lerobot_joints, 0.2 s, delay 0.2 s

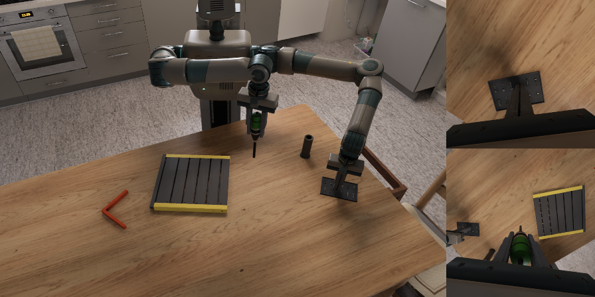R joints 114 -7 -85 70 -68 99 -81, 552 164 317, 0 0 -100, -34 -94 0, 37. L joints 109 67 -123 96 -84 73 7, 569 515 24, 0 0 -100, -32 -95 0, 2. Torso joints 579. Base. Camera 1431 92 1114, -70 -4 -71, -4 100 -2
{"right_j1.pos": 114.1, "right_j2.pos": -6.6, "right_j3.pos": -85.1, "right_j4.pos": 69.6, "right_j5.pos": -68.1, "right_j6.pos": 99.4, "right_j7.pos": -80.9, "right_grip.pos": 29, "left_j1.pos": 108.6, "left_j2.pos": 67.1, "left_j3.pos": -122.9, "left_j4.pos": 95.7, "left_j5.pos": -84.5, "left_j6.pos": 73.2, "left_j7.pos": 7.3, "left_grip.pos": 1, "t1.pos": 578.8, "forward.pos": 0.0, "left.pos": 0.0, "turn_left.pos": 0.0}

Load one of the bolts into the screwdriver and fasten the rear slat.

{"right_j1.pos": 114.1, "right_j2.pos": -6.6, "right_j3.pos": -85.1, "right_j4.pos": 69.5, "right_j5.pos": -68.1, "right_j6.pos": 99.4, "right_j7.pos": -80.9, "right_grip.pos": 21, "left_j1.pos": 107.6, "left_j2.pos": 70.9, "left_j3.pos": -115.1, "left_j4.pos": 99.1, "left_j5.pos": -70.3, "left_j6.pos": 69.7, "left_j7.pos": -10.6, "left_grip.pos": 0, "t1.pos": 579.9, "forward.pos": 0.0, "left.pos": 0.0, "turn_left.pos": 0.0}
